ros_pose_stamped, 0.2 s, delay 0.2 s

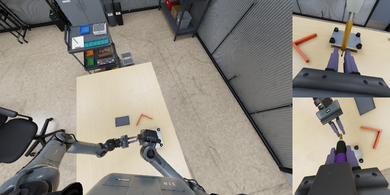R 194 41 279, -8 28 -96, 100 1 -9, 29. L 180 96 125, 25 -87 -42, -96 -28 0, 18. Base. Camera 216 4 1055, 36 2 -93, 7 -100 0
right_pose: {position: {x: 0.1938, y: 0.0409, z: 0.2790}, orientation: {x: -0.702, y: -0.697, z: -0.068, w: 0.129}}
right_gripper: {position: 0.0293}
left_pose: {position: {x: 0.1801, y: 0.0959, z: 0.1252}, orientation: {x: 0.672, y: -0.506, z: 0.431, w: 0.325}}
left_gripper: {position: 0.0184}
base: {forward: 0.0000, left: 0.0000, turn_left: 0.000}

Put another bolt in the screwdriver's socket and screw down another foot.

right_pose: {position: {x: 0.1784, y: 0.0248, z: 0.2749}, orientation: {x: -0.705, y: -0.700, z: -0.054, w: 0.103}}
right_gripper: {position: 0.0000}
left_pose: {position: {x: 0.1771, y: 0.1065, z: 0.1324}, orientation: {x: 0.691, y: -0.493, z: 0.427, w: 0.313}}
left_gripper: {position: 0.0095}
base: {forward: -0.0001, left: -0.0001, turn_left: 0.000}
